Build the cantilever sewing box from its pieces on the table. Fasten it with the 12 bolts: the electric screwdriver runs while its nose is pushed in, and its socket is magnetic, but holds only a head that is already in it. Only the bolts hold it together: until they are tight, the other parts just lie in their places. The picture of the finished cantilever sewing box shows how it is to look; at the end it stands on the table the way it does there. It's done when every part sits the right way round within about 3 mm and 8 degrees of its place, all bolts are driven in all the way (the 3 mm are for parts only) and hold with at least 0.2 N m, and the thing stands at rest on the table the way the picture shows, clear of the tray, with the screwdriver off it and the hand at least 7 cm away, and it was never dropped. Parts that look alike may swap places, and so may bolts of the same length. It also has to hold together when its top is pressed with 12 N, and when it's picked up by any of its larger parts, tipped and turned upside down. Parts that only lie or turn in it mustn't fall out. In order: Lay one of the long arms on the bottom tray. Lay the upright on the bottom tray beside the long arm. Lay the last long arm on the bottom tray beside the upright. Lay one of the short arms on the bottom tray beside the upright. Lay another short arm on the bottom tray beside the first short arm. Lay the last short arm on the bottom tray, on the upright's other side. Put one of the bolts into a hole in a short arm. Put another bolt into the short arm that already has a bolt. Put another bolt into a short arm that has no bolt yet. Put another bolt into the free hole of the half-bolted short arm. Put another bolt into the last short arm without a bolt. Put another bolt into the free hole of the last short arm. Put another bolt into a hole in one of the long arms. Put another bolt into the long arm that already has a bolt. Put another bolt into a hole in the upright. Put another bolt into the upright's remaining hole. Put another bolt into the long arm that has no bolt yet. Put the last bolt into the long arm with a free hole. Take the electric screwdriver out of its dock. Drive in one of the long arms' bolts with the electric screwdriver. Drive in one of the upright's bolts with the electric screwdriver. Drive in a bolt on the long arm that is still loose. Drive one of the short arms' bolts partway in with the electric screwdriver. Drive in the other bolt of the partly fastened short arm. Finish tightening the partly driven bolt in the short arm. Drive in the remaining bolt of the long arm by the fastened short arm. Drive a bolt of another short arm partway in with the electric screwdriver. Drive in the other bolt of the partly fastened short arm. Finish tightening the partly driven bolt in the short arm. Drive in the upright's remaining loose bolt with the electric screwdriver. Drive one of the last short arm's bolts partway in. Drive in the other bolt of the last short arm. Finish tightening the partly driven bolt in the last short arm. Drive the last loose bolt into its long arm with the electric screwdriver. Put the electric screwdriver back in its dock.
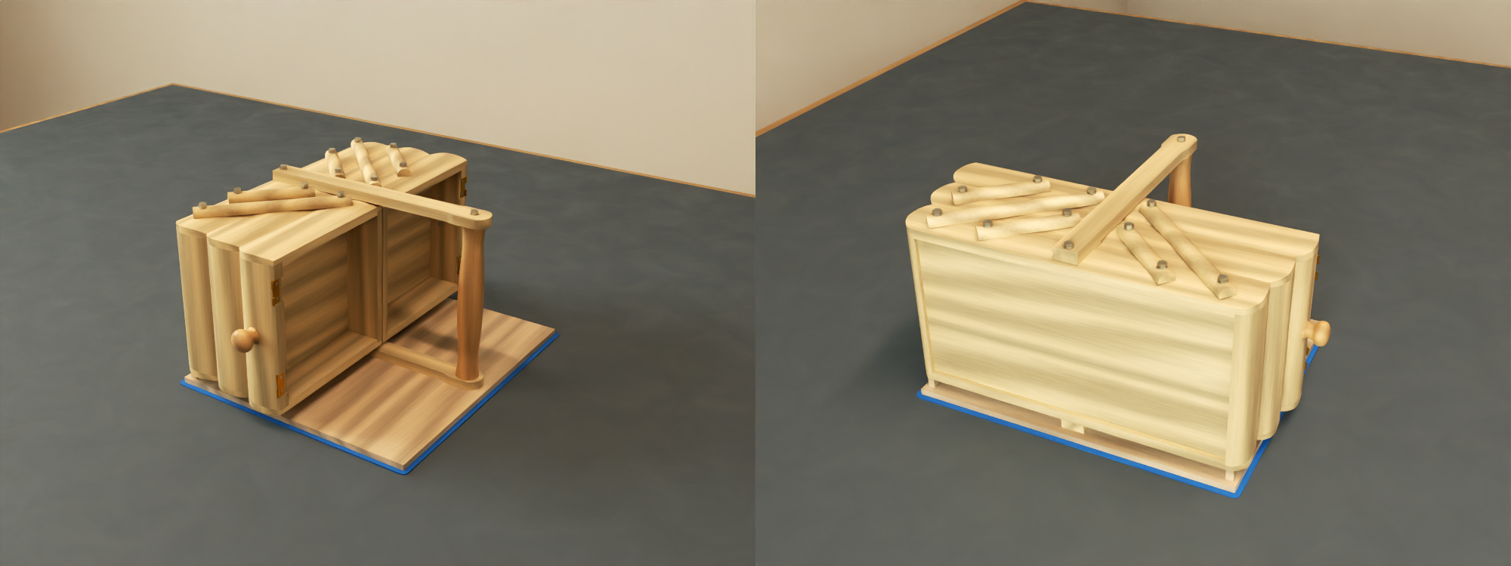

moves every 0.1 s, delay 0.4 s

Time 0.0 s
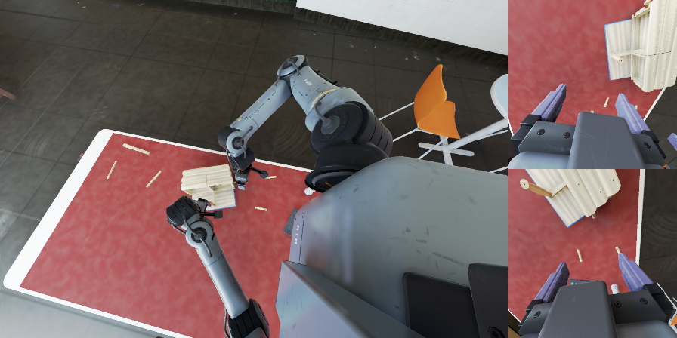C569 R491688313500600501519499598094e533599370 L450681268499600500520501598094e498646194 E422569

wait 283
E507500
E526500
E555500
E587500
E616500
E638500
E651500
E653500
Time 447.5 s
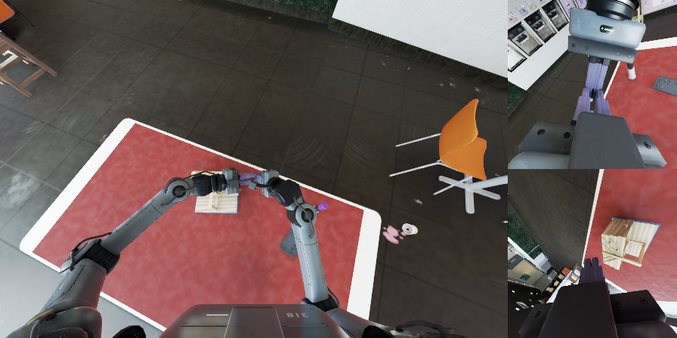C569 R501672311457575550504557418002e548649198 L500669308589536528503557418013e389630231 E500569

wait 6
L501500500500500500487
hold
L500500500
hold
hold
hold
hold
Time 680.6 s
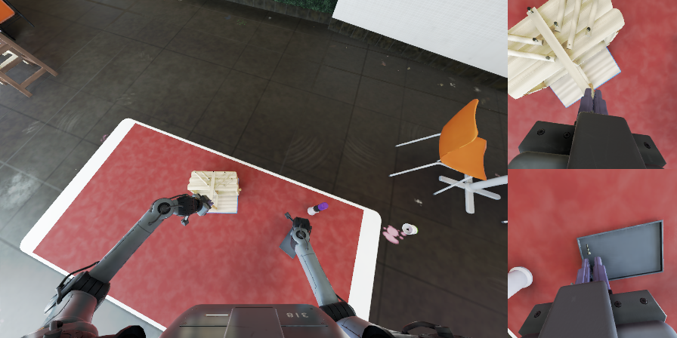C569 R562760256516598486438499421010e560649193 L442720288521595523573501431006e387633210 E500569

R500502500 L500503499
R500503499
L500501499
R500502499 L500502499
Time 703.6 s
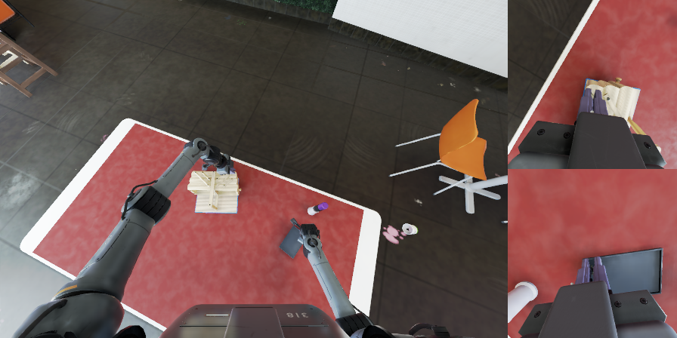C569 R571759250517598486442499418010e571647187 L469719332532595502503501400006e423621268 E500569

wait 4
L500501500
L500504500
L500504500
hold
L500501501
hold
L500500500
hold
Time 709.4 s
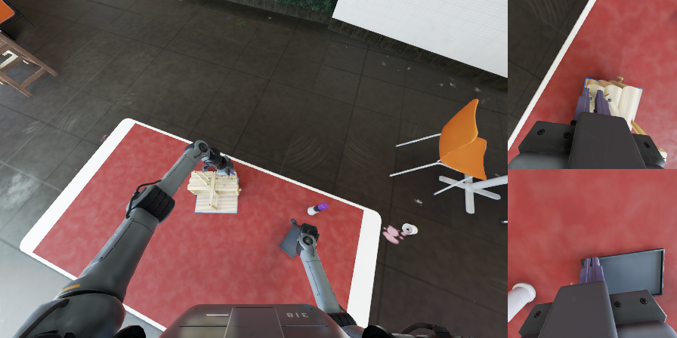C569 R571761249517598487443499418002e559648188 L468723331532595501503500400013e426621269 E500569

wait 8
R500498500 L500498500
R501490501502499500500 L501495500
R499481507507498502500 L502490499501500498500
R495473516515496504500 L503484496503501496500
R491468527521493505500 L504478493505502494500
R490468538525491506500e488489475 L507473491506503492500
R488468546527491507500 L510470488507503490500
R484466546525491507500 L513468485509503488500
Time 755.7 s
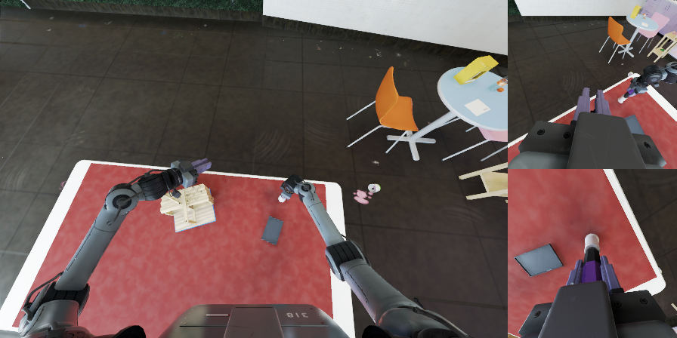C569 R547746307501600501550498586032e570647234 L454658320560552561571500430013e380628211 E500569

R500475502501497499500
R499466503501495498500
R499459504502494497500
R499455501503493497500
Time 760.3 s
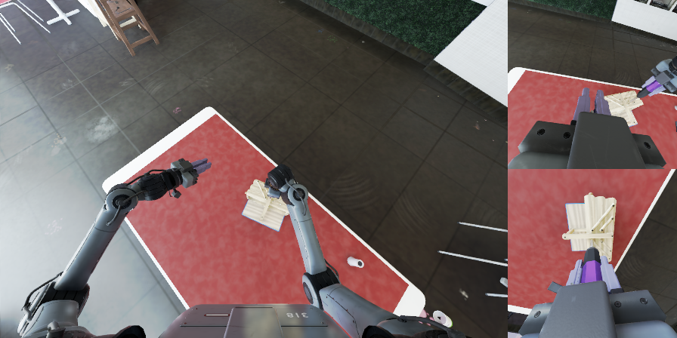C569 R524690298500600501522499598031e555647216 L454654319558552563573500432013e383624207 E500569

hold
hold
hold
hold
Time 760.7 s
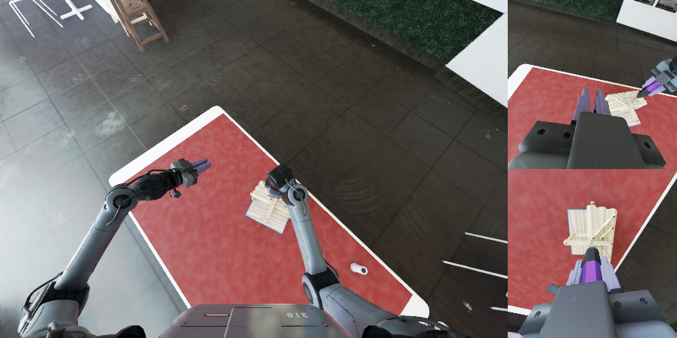C569 R523695294500600501524499597031e551652212 L454659317559552561572500430013e380629207 E500569

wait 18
R500502500
R501506500
R501509501
R501510501
R501510501
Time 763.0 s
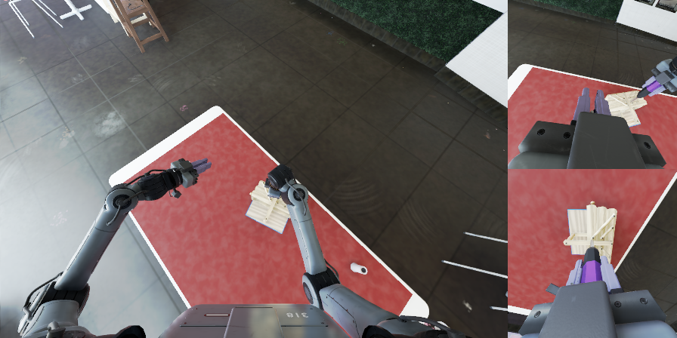C569 R523695294500600501524499597031e551652212 L454659317559552561572500430013e380629207 E500569

R500509501
R500505501
R500501500
hold
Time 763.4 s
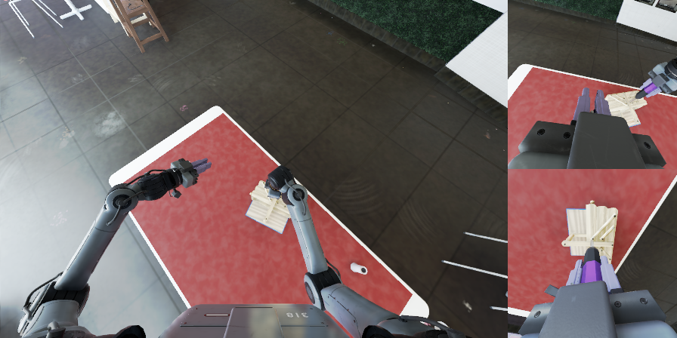C569 R523699295500600501524499597031e553652212 L454659317559552561572500430013e380629207 E500569

hold
hold
hold
hold
hold
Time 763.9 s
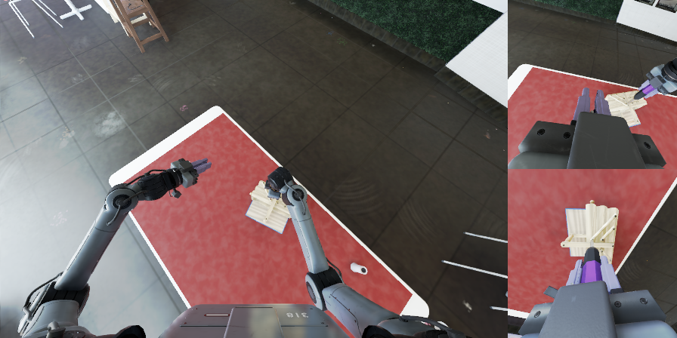C569 R523701295500600501524499597031e554652212 L454659317559552561572500430013e380629207 E500569

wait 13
R501501500
R501504500
R502505500
R502504500
R501504500
R501504500
R501504500
R501503501
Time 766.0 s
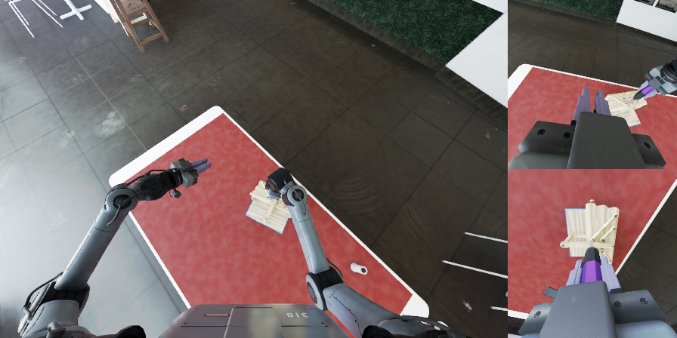C569 R524703295500600501524499597031e554652212 L454659317559552561572500430013e380629207 E500569

R500502500
hold
hold
hold
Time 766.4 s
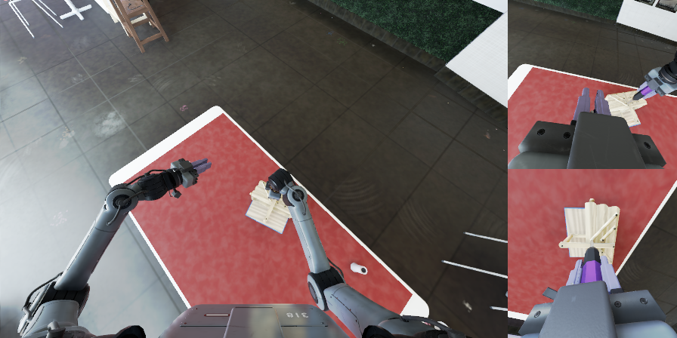C569 R524705295500600501524499597031e555652212 L454659317559552561572500430013e380629207 E500569

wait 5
R500499501
R500500501
R500501501
R501502500
R501501500
R500501500
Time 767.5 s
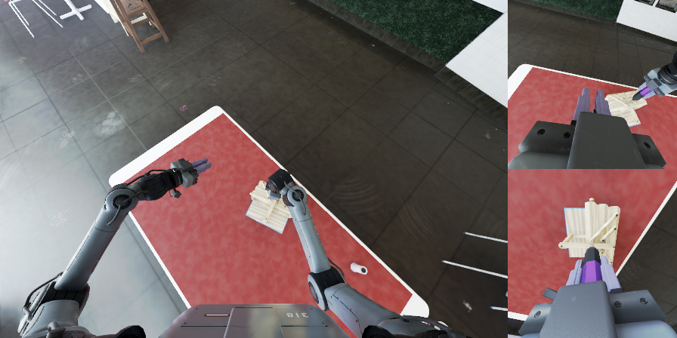C569 R524706295500600501524499597031e556652212 L454659317559552561572500430013e380629207 E500569

R500501501
R500501501
R500501500
R500501500
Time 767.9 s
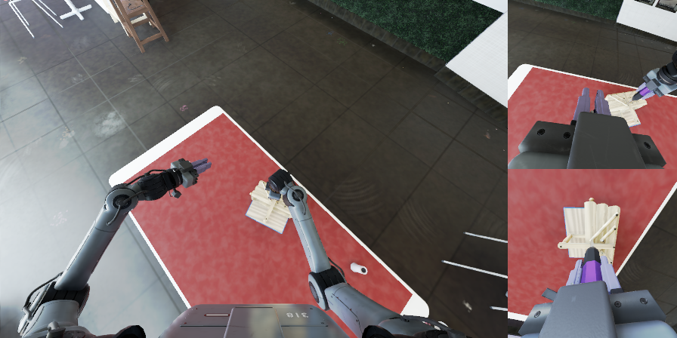C569 R524707295500600501524499597031e556652213 L454659317559552561572500430013e380629207 E500569

R501502500
hold
R500501501
hold
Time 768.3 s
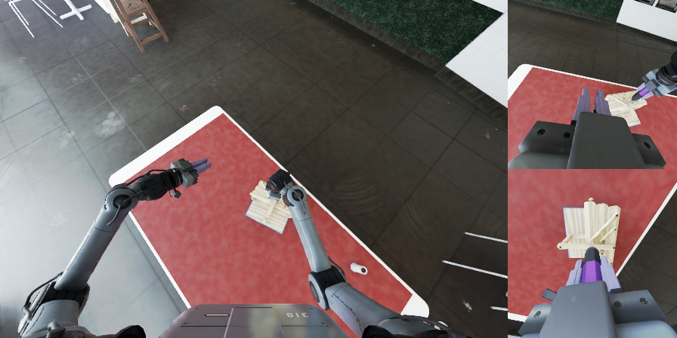C569 R524708295500600501524499597031e556652213 L454659317559552561572500430013e380629207 E500569

hold
hold
hold
hold
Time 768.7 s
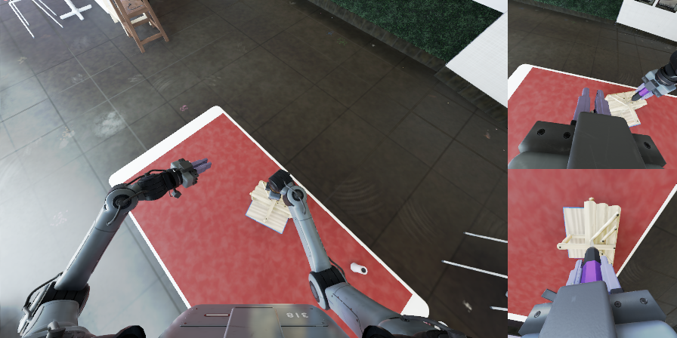C569 R525709295500600501524499597031e556652213 L454659317559552561572500430013e380629207 E500569

hold
hold
hold
hold
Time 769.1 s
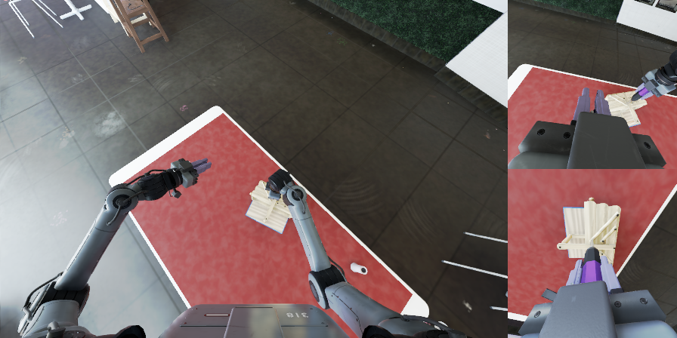C569 R525709295500600501524500597031e556652213 L454659317559552561572500430013e380629207 E500569

hold
hold
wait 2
R500501500
R500502500
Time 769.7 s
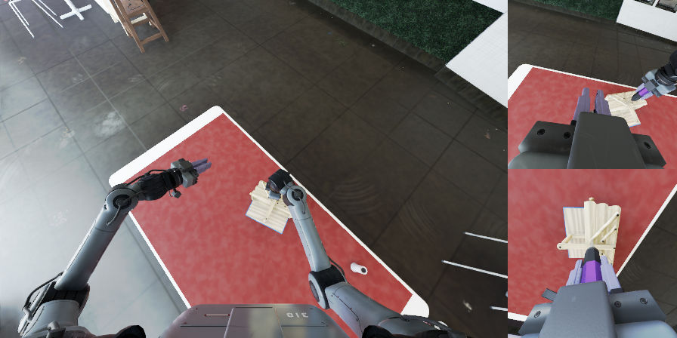C569 R525709295500600501524500597031e556652213 L454659317559552561572500430013e380629207 E500569

R501503499
R501503499
R501503499
R500503499
R500504499
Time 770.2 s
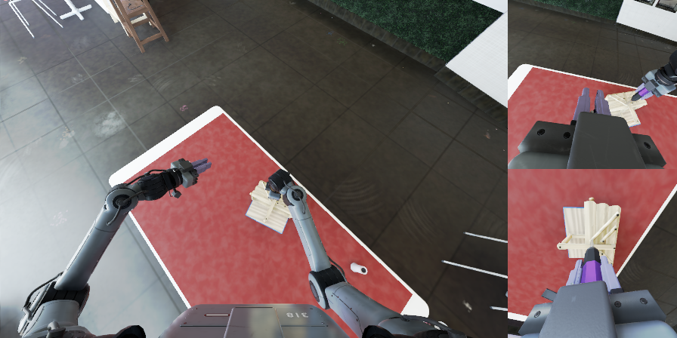C569 R525709295500600501524499597031e556652213 L454659317559552561572500430013e380629207 E500569

hold
R501503499
hold
R501504499
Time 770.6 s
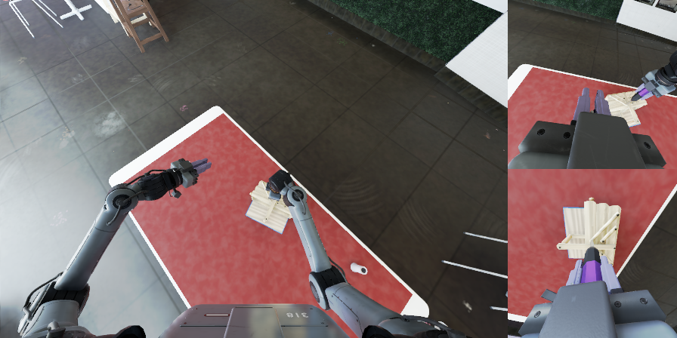C569 R525709295500600501524499597031e556652213 L454659317559552561572500430013e380629207 E500569

R501504499500500499500
hold
R501504499
hold
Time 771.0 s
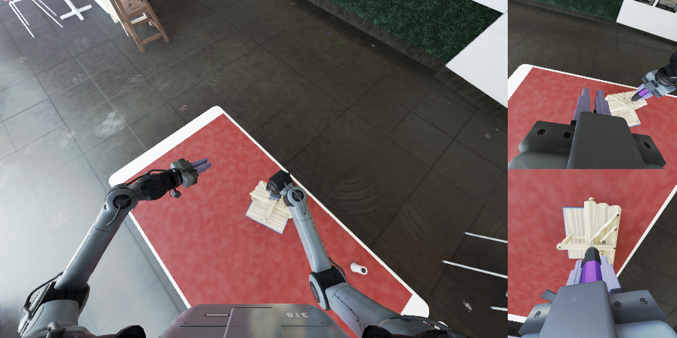C569 R525710295500600501524499597031e557652213 L454659317559552561572500430013e380629207 E500569

hold
R501504498
hold
hold
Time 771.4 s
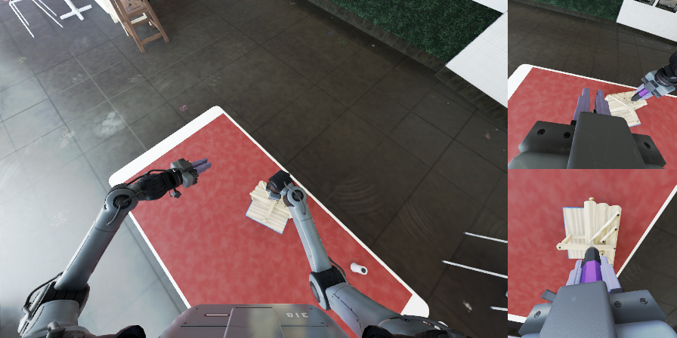C569 R525710295500600501524499597031e557652213 L454659317559552561572500430013e380629207 E500569

hold
hold
hold
hold
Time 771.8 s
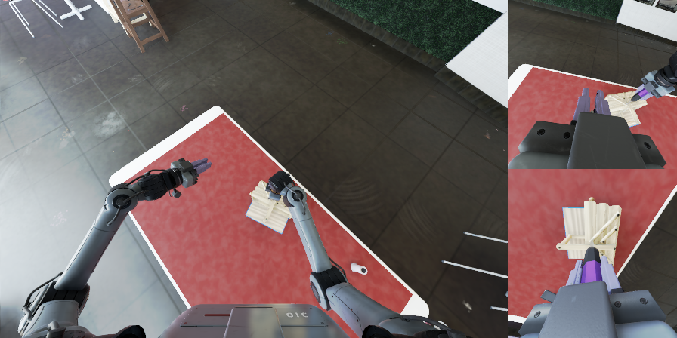C569 R525710295500600501524499597031e557652213 L454659317559552561572500430013e380629207 E500569

R501504499
hold
R501504499
hold
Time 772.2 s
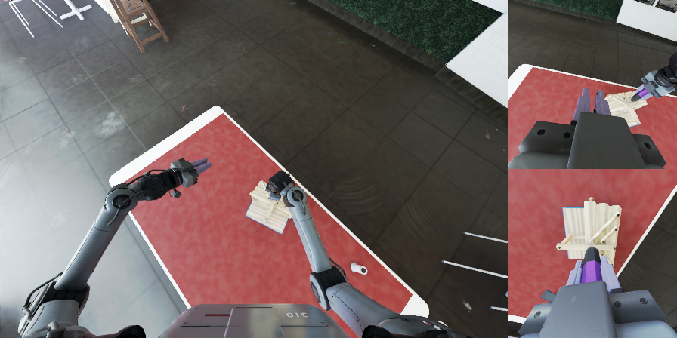C569 R525710295500600501524499597031e557652212 L454659317559552561572500430013e380629207 E500569

hold
R501504498
hold
hold
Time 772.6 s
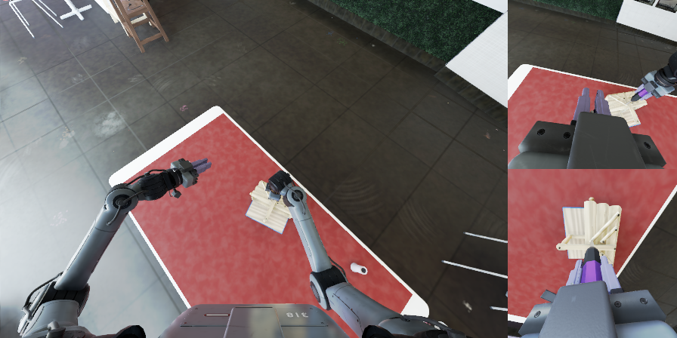C569 R525711295500600501524499597031e557652213 L454659317559552561572500430013e380629207 E500569

R501504499
hold
R501505499
hold
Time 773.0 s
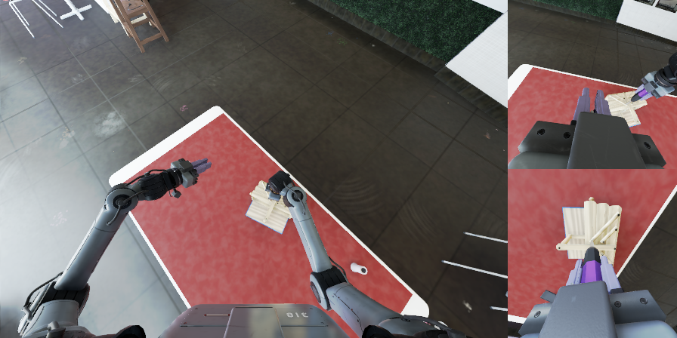C569 R525711295500600501524499597031e557652213 L454659317559552561572500430013e380629207 E500569

R501504498
hold
hold
hold
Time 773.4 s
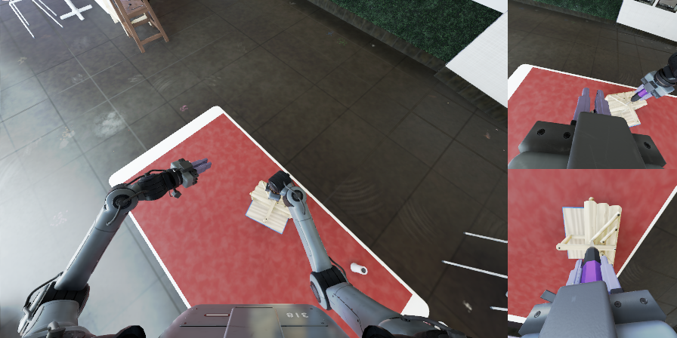C569 R525711295500600501524499597031e557652213 L454659317559552561572500430013e380629207 E500569

hold
hold
hold
hold
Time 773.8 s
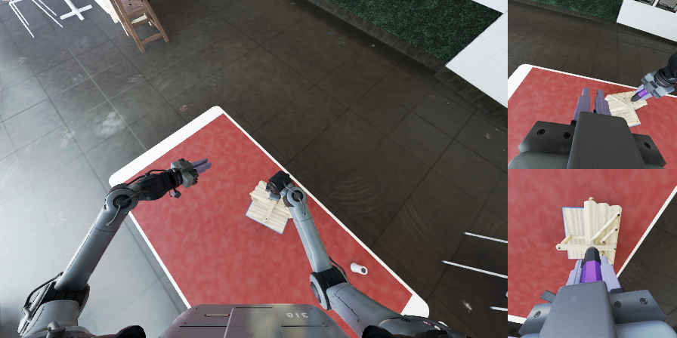C569 R525711295500600501524499597031e557652213 L454659317559552561572500430013e380629207 E500569

hold
hold
hold
R501504499
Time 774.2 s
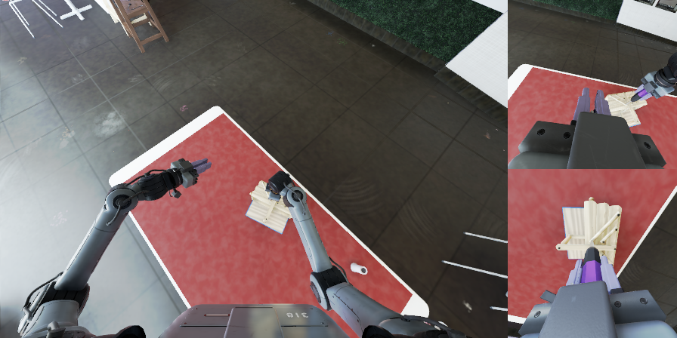C569 R525711295500600501524499597031e557652213 L454659317559552561572500430013e380629207 E500569

hold
hold
hold
hold
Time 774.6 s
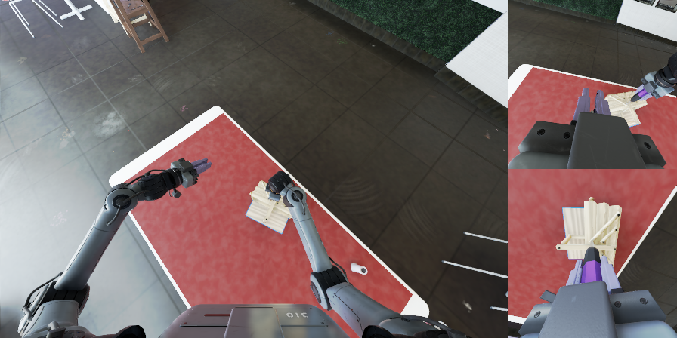C569 R525711295500600501524499597031e557652213 L454659317559552561572500430013e380629207 E500569

hold
hold
hold
hold
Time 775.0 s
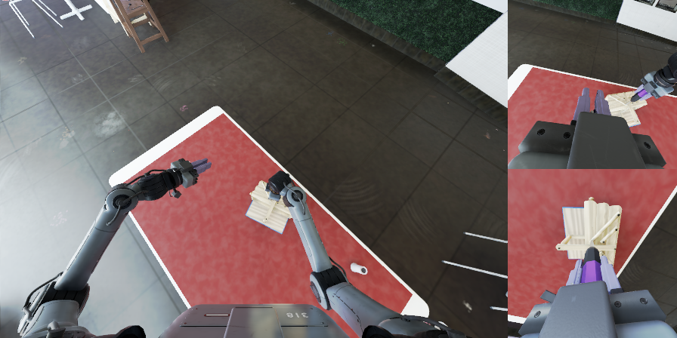C569 R525711295500600501524499597031e557652213 L454659317559552561572500430013e380629207 E500569

hold
hold
hold
hold
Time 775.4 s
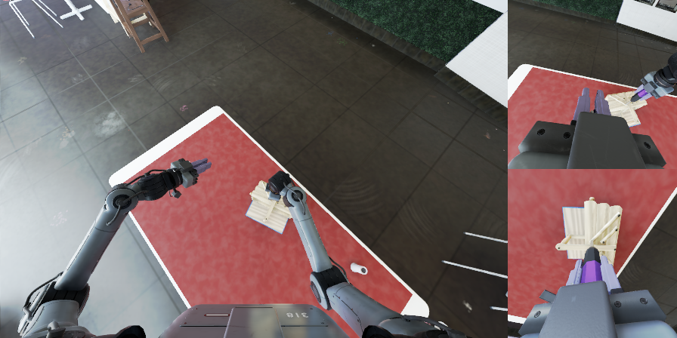C569 R525711295500600501523499597032e557652213 L454659317559552561572500430013e380629207 E500569

hold
hold
hold
hold
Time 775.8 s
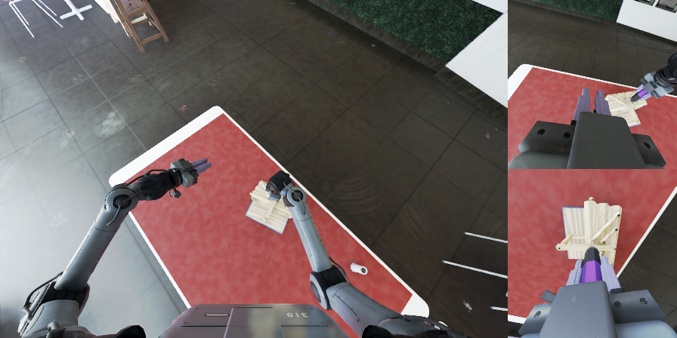C569 R525711295500600501524499597032e557652213 L454659317559552561572500430013e380629207 E500569

hold
R501502498
R501499498
R500495497
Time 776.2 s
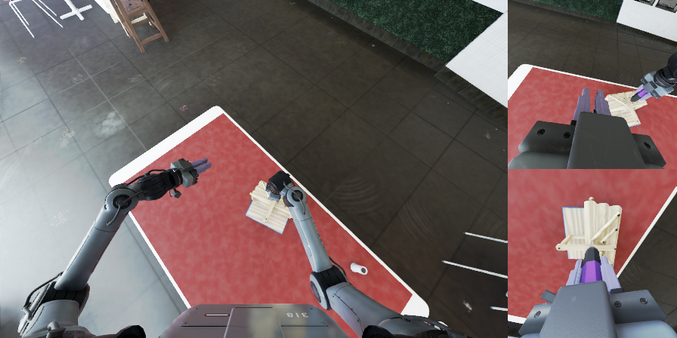C569 R525711295500600501524499597032e557652213 L454659317559552561572500430013e380629207 E500569

R498489492
R496483484
R490483473
R486486463
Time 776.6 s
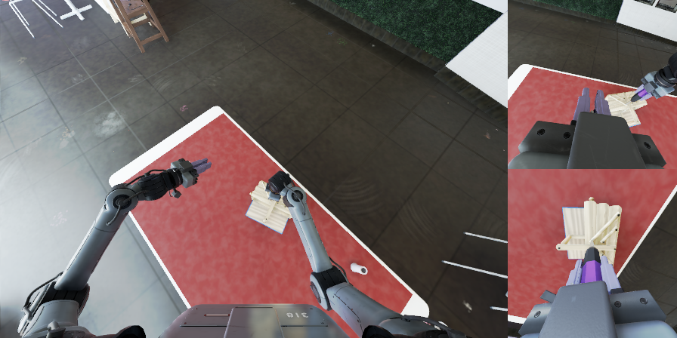C569 R525711295500600502524499597032e557652212 L454659317559552561572500430013e380629207 E500569

R486489458e504499470
R488490461
R491494471
R494497481
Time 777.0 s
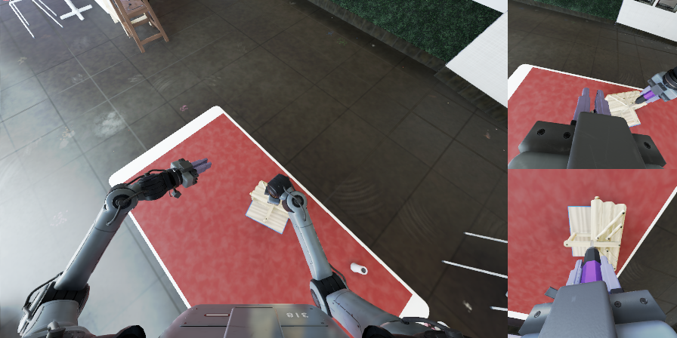C569 R522705288500600501524499597032e557653206 L454658317559552561572500430013e380629207 E500569

R498499492
R500499498
hold
hold
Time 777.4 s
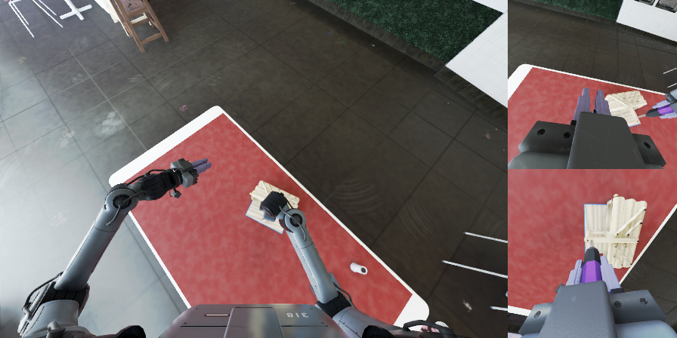C569 R517701271500600501524499597032e560652195 L454659316559552561572500430013e380629207 E500569

hold
hold
hold
hold
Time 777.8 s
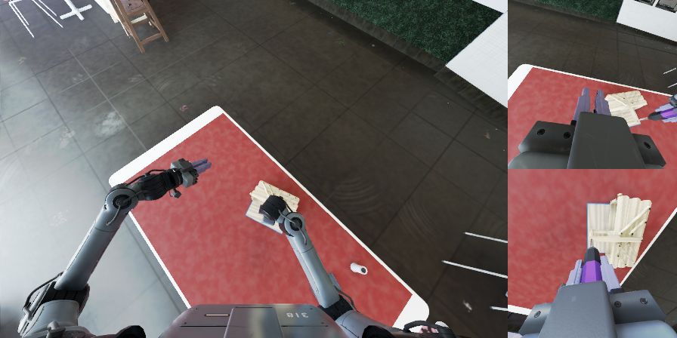C569 R517701269500600501524499597032e561652193 L454659317559552561572500430013e380629207 E500569

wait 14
R500499500500501500500
R500500500500504500500
R500502500500508499500
R501503500500513499500
R502503500500517500500
R502504500500518500500
R501504499500517500500
R500504499501515500500
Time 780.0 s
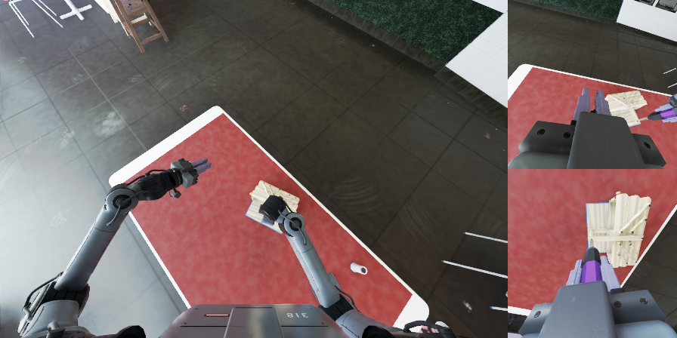C569 R517702269501600501530499595032e562652194 L454659317559552561572500430013e380629207 E500569

R499505498500512500500
R500505499500508500500
R500504499
R500502500500501500500
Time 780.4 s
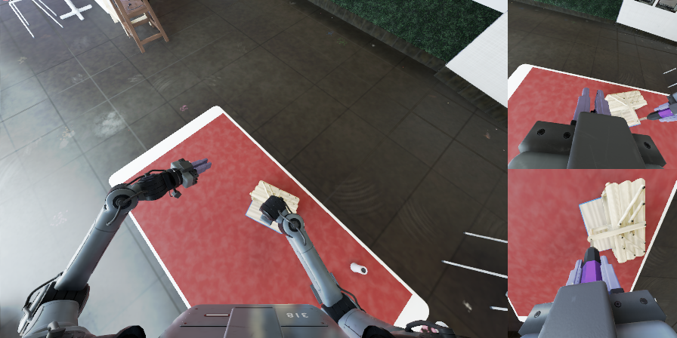C569 R517704269501600501554499584032e564652194 L454659317559552561572500430013e380629207 E500569

hold
hold
hold
hold
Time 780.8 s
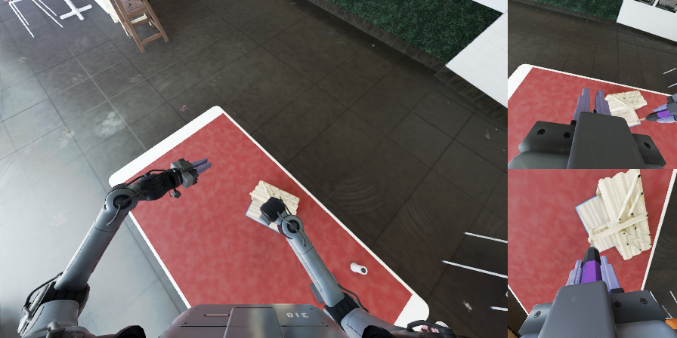C569 R517706268502600501564498577032e566652194 L454659317559552561572500430013e380629207 E500569

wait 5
R500500500
R500501500
R500502500
hold
R500501500
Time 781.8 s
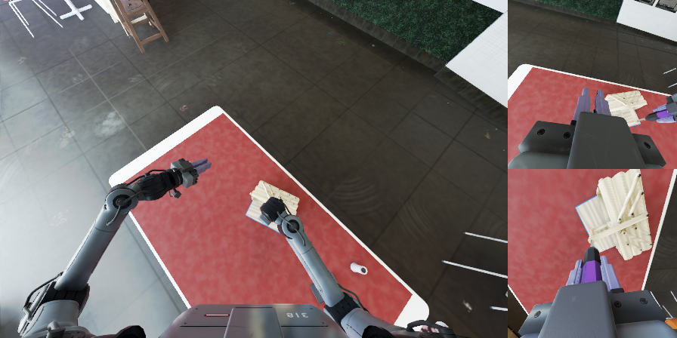C569 R517707268501600501564498577032e566652194 L454659317559552561572500430013e380629207 E500569

R500501500
R500502501
R500502501
hold
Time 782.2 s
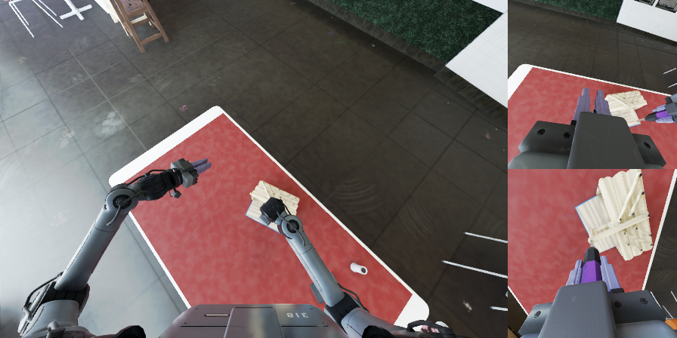C569 R517708268501600501564498577032e566652194 L454659317559552561572500430013e380629207 E500569

R500501500
hold
hold
hold
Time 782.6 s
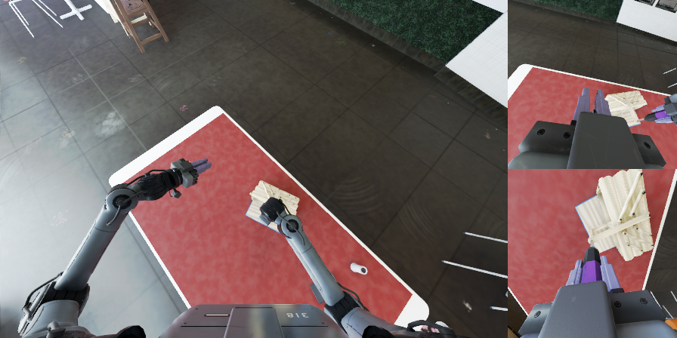C569 R517709268502600500564499577032e566652195 L454659317559552561572500430013e380629207 E500569

hold
hold
hold
hold
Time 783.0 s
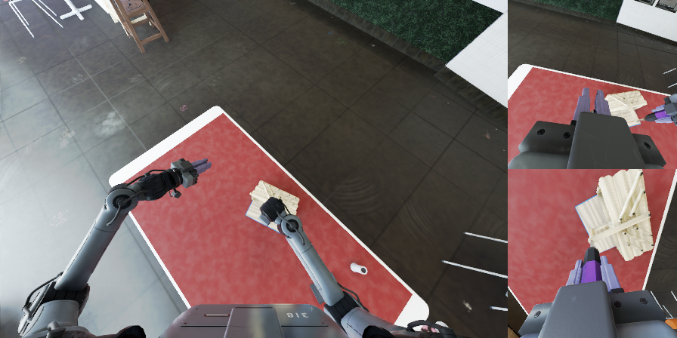C568 R515708271502600500565499576032e563651197 L453658320560552560570500429013e377628212 E500569

hold
hold
hold
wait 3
R500502500
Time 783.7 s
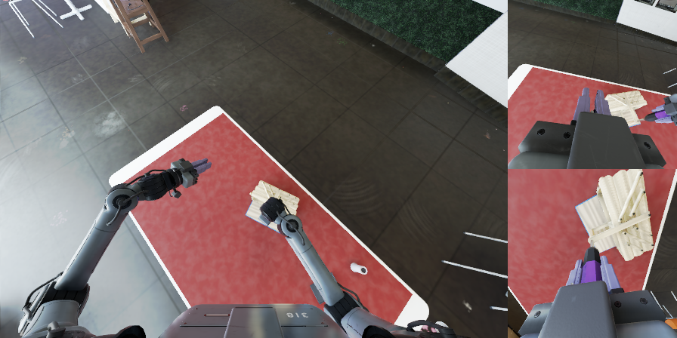C569 R517709268502600500564499577032e566652195 L454659317559552561572500430013e380629207 E500569

R500503500
R501503500
hold
R500503499
R500503499
hold
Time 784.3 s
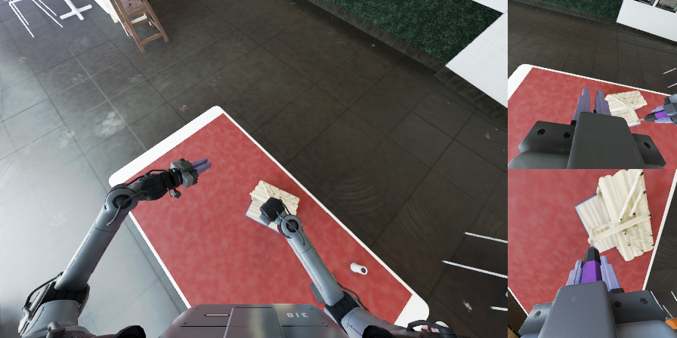C568 R516708271502600500565499576032e563651197 L453658320560552560570500429013e377628212 E500569

R501503499
R501504499
hold
hold
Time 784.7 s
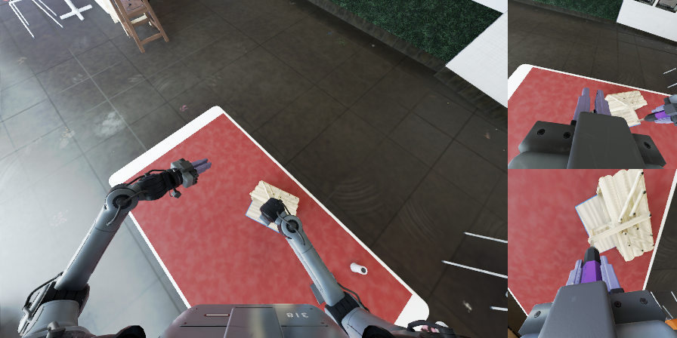C568 R516709270501600501565499576032e564651196 L453658320560552560570500429013e377628212 E500569

hold
R501504499
hold
hold
